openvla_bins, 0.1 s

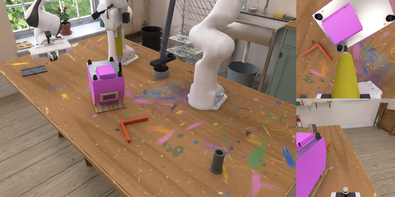R -466 -208 1271, 51 63 -59, -86 29 -43, 2. L -131 -287 1096, 1 84 54, 22 -53 82, 34. Camera 735, 0 -84 -54

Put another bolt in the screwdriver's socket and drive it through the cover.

130 128 126 126 128 128 16 128 128 128 128 128 128 0
